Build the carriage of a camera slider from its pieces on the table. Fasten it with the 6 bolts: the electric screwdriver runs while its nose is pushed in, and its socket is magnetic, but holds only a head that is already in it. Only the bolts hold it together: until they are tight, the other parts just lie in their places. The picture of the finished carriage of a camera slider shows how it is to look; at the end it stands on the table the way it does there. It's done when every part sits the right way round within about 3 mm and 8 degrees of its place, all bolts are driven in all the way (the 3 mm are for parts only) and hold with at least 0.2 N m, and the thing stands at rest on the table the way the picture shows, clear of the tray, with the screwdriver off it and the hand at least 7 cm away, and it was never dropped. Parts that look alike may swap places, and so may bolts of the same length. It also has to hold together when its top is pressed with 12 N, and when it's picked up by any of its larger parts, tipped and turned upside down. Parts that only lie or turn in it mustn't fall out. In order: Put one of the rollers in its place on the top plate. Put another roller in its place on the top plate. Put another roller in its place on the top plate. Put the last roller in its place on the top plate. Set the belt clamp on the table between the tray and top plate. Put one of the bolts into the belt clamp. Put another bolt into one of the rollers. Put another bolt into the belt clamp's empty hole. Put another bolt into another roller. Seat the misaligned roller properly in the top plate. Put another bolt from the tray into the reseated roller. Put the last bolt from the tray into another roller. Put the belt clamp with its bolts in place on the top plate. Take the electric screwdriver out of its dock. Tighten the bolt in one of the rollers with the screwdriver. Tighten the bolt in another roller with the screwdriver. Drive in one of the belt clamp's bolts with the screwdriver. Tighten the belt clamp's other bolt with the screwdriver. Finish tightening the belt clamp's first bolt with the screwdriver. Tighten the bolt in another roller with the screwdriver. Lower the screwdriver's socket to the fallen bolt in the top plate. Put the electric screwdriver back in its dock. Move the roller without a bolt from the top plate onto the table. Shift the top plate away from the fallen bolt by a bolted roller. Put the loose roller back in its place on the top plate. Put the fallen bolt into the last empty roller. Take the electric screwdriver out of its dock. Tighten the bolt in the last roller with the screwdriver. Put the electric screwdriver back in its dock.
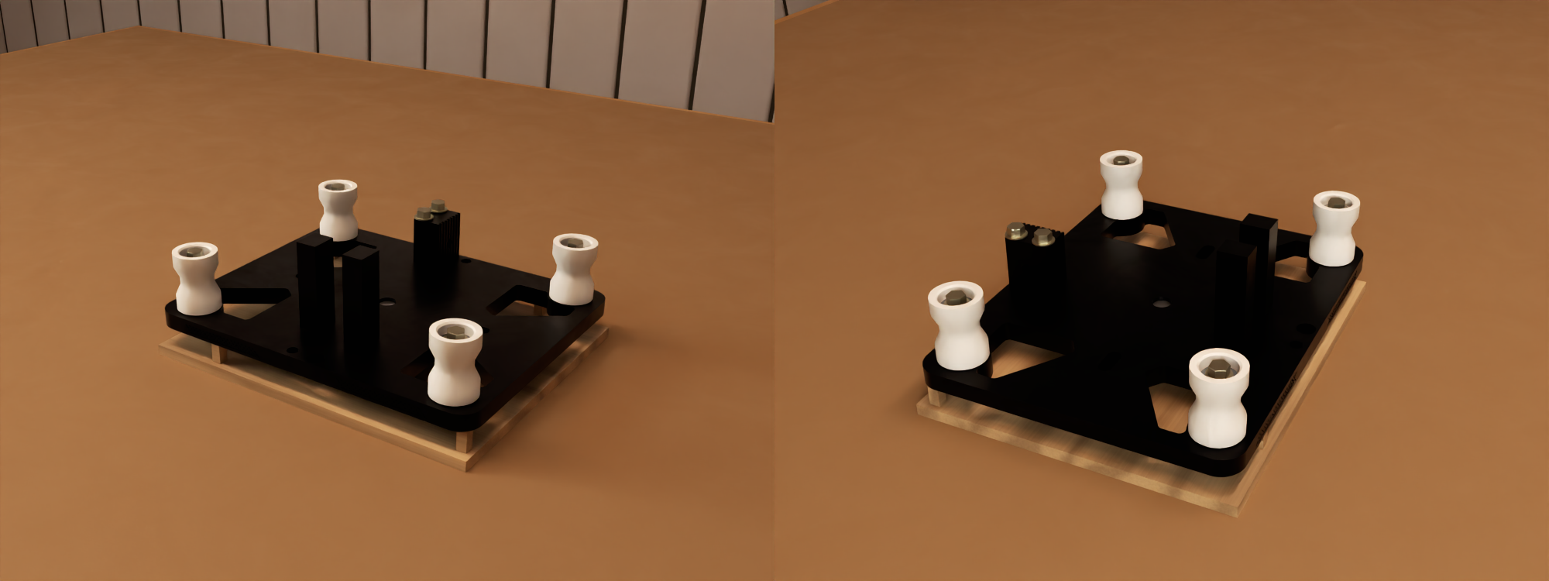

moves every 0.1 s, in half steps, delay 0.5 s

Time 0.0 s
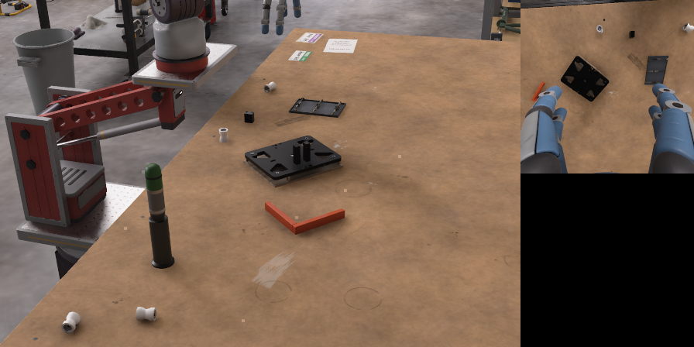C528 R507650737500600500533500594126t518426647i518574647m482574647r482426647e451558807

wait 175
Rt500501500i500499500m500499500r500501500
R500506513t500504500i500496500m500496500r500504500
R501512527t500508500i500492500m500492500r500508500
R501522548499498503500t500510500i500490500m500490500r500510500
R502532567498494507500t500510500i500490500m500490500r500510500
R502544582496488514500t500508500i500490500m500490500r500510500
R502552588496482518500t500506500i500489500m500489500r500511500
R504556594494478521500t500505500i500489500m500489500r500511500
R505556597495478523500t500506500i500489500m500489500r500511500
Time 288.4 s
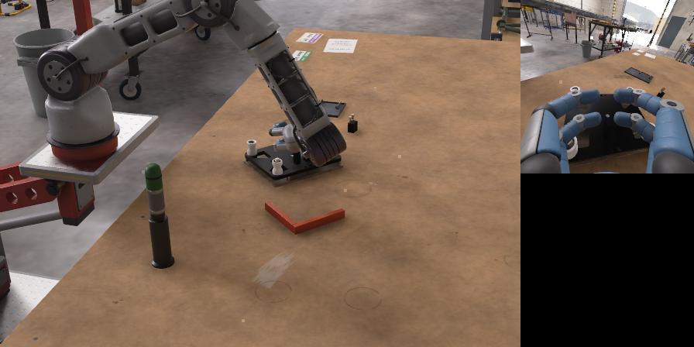C528 R513704693475534591591477533016t518484631i518516630m482517630r482484631e473609656

R527498531474490473500
R531498530476490472500
R531502530476488472500
R531502530474488473500
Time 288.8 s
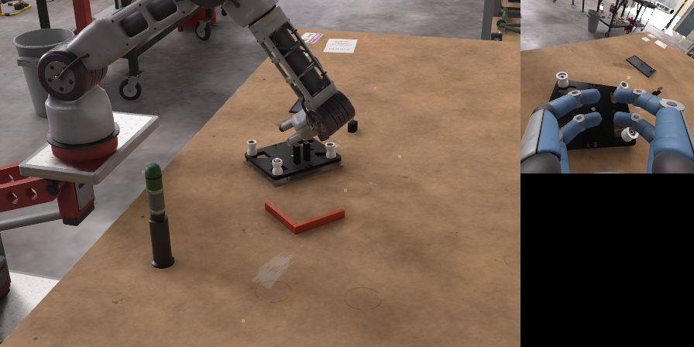C528 R518705699477554581583467545016t518484631i518516630m482517630r482484631e471602665

R529504528474490473500
R529500528476490472500
R528502526476490472500
R528504526474490473500
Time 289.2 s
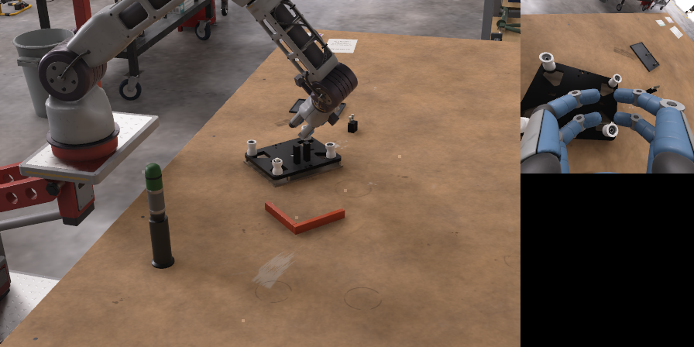C528 R525705705484571569572461558016t518484631i518516630m482517630r482484631e468595674

R529506528474490473500
R531506530474490473500
R530508528476490472500
R530512526476490472500
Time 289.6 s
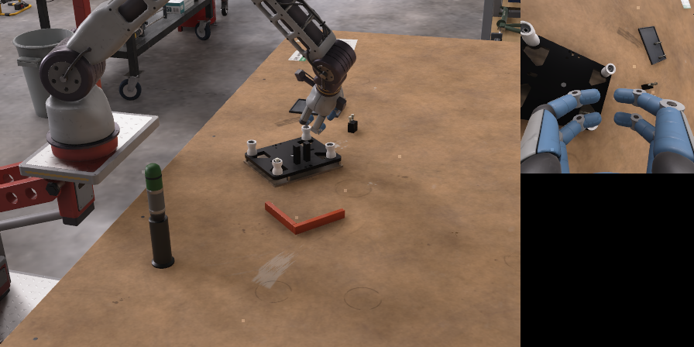C528 R531706711494584554559459570016t518484631i518516630m482517630r482484631e465590682

R532512525476490472500
R532512527474490473500
R532516527474490473500
R534522531476490472500
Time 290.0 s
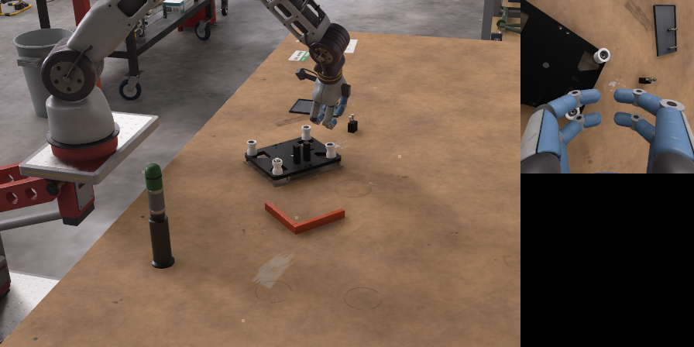C528 R538708716508592538545463581016t518484631i518516630m482517630r482484631e463587690

R530532526482492479500
R520542516490496489500
R510538505
R503520501
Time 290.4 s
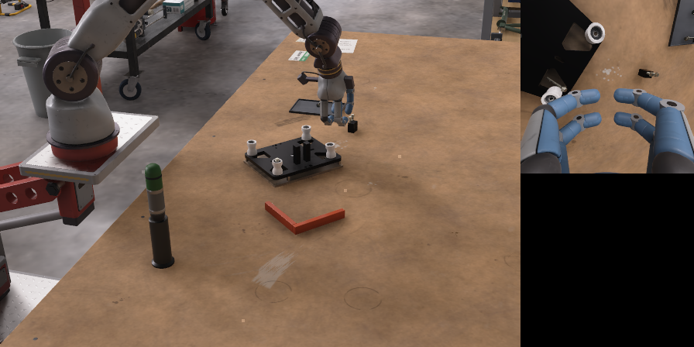C528 R545711721523594523532470590016t518484631i518516630m482517630r482484631e462587698

R500504500
hold
hold
hold
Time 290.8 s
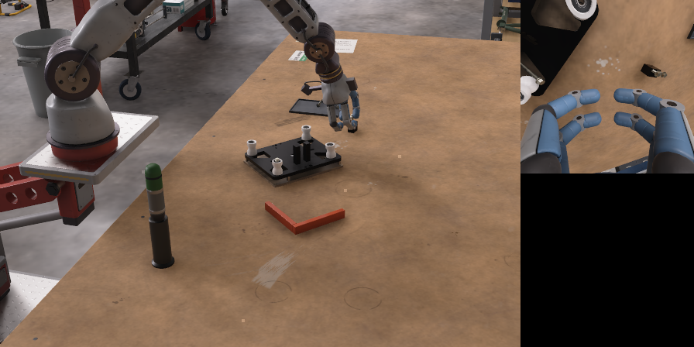C528 R550718725532593516526475593016t518484631i518516630m482517630r482484631e465591703

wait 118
R497496497500502500500t500497500i500503500m500503500r500497500
R490488491501506502500t500496500
R487482486503514503500i500503500r500497500
R487486486507524508500
R488492489508532512500
R489498491506536513500
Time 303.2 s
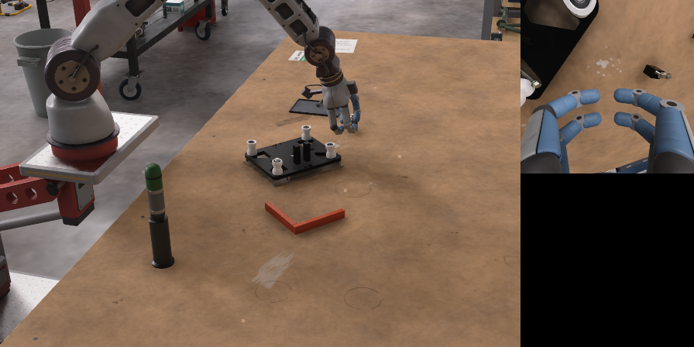C528 R550719725532593516526475593017t518484631i518517630m482517630r482483631e465591703

R489498493506536513500
R489498493508536512500
R489496493508536512500
R489496491508536512500
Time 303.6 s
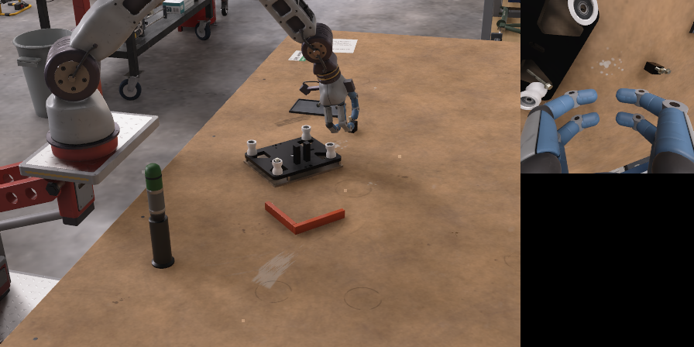C528 R547716722530594515539473588023t518480631i518520630m482520630r482480631e463589701

R492496490506536513500
R492498490506536513500
R493498492508536512500
R492498490508536512500
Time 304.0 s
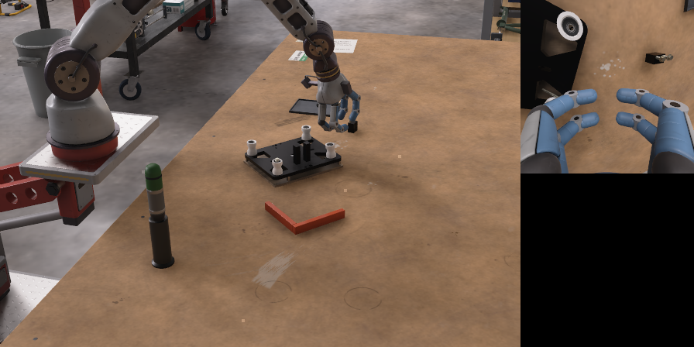C528 R545715720526596513562473573024t518480631i518520630m482520630r482480631e463588701

R494498489509536514500
R494500489509536514500
R492500490508536512500
R492500490508536512500
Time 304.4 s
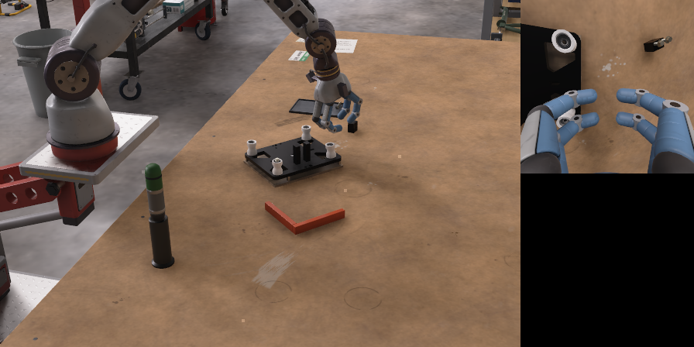C528 R543715718520597512581476553024t518480631i518520630m482520630r482480631e463588700

R494500489508536512500
R494502487506536513500
R493502485506536513500
R493504485508536512500
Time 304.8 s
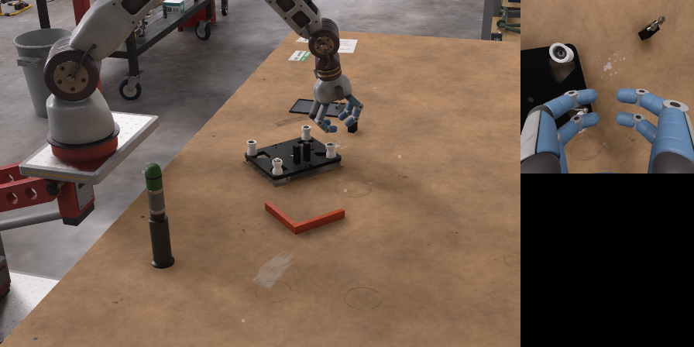C528 R541714716515598513594482529024t518480631i518520630m482520630r482480631e463588698

R493508485508536512500
R494514487508536512500
R496522489506528511500
R496528493504514505500
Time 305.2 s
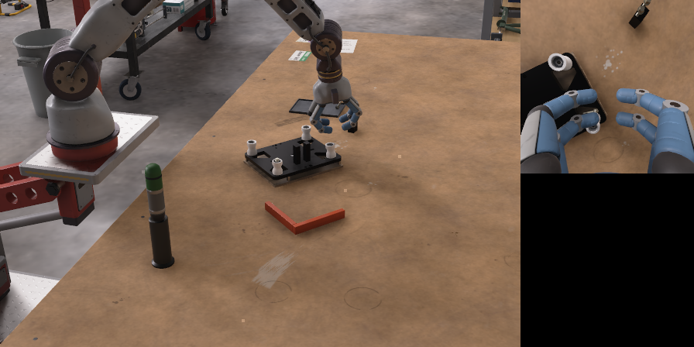C528 R540715714510598515599489503024t518480631i518520630m482520630r482480631e464589696

R497528497
R497514499500500500500
R500504500
hold
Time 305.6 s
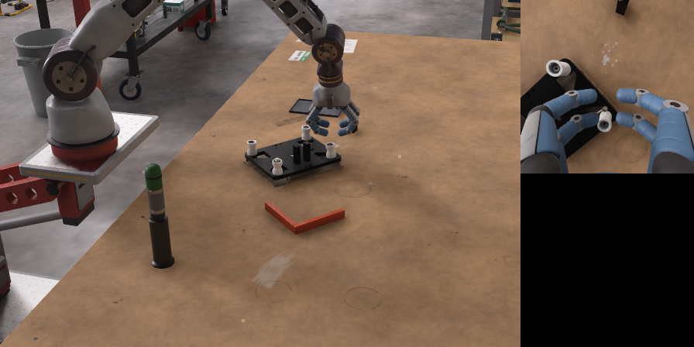C528 R538717711506598519597498477024t518480631i518520630m482520630r482480631e466591694

hold
hold
hold
hold
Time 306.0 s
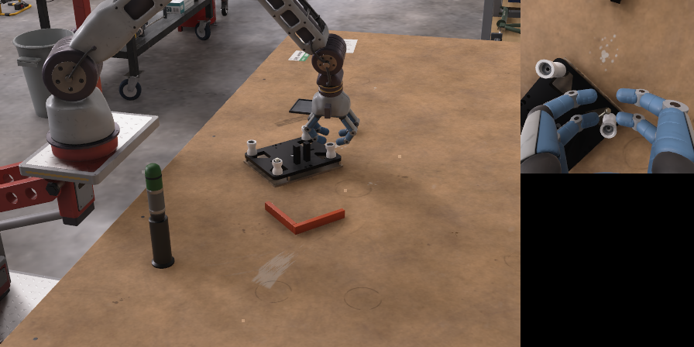C528 R538721710505598520596500473024t518480631i518520630m482520630r482480631e467593694

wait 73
Rt500502500
R500504500i500499500m500499500r500501500
R499512498t500505499i500496498m500496498r500505498
R499520498t500507497i500491496m500491496r500509496
R497524499500498500500t500509495i500487493m500487493r500513493
R498522501t500506496i500490495m500490495r500510495
R501520502500498500500t500495503i500505504m500505504r500495504
R503516501i500509506m500509506
Rt500493504r500491505
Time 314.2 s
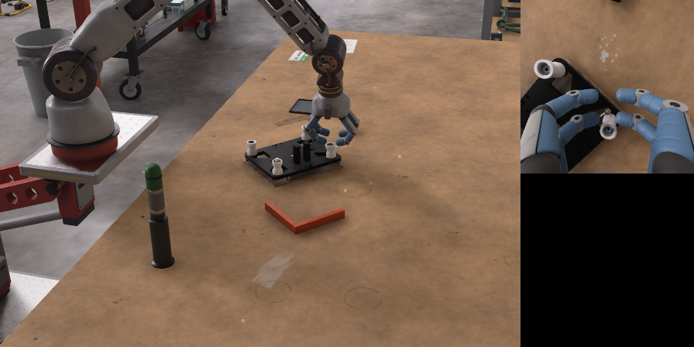C528 R538722710505598520596500473018t518483630i518518630m482518630r482483630e468594694

R499502498
Rr500498500
R500502500m500502501
Rm500502501
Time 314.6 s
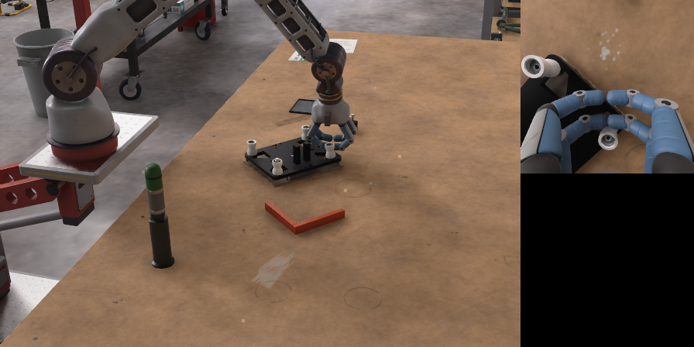C528 R538727710505598520597500475008t518487628i518511627m482511627r482489628e470596694

hold
Rm500503501
hold
Rm500503502
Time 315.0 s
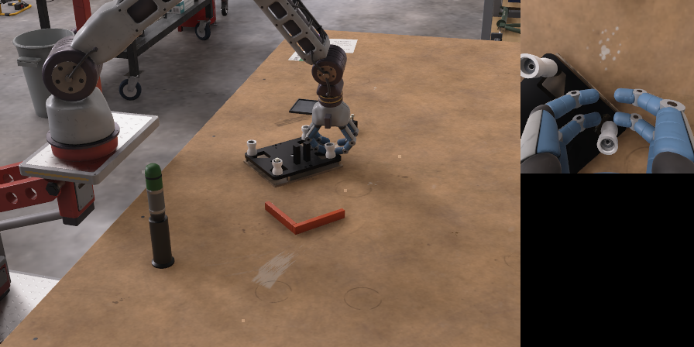C528 R538728710505598520597500475019t518482631i518517631m482516630r482483631e470596694

Rm500503502
hold
hold
hold
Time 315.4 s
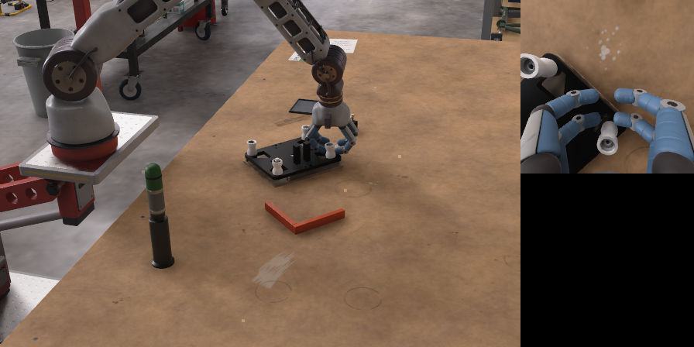C528 R538728710505598520597500475019t518482631i518517631m482517630r482483630e470597694

hold
hold
Rm500503503
hold
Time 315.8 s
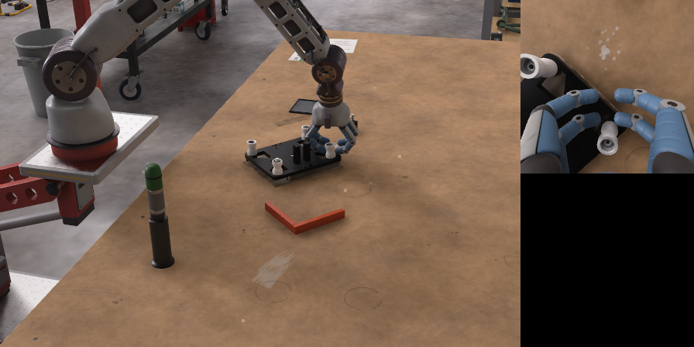C528 R538728710505598519597500475019t518482631i518517631m482517630r482483630e470596694

hold
hold
Rm500504502
hold
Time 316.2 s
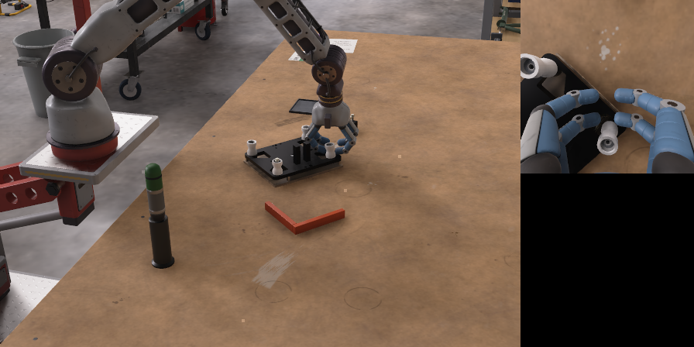C528 R538728710505598519597500475019t518482631i518517631m482517630r482483630e470596694

hold
Rm500504503
hold
hold
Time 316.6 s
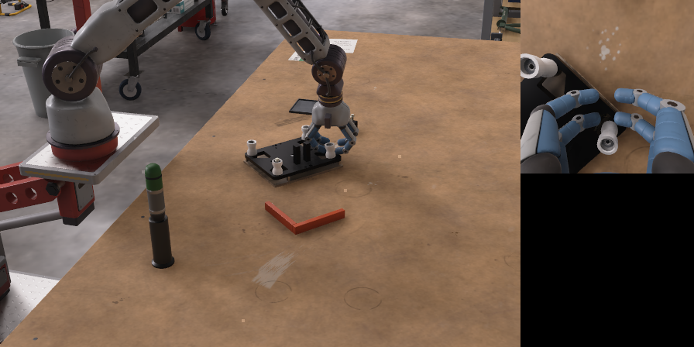C528 R538727710505598519597500474019t518482631i518517631m482517630r482483630e470596694

hold
hold
hold
hold
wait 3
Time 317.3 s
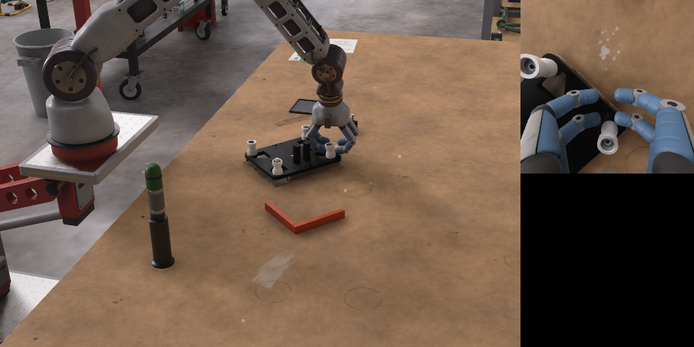C528 R538727710505598519597500474019t518482631i518517631m482517631r482483630e470596694

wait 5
Rm500504503
hold
hold
hold
Rm500505502
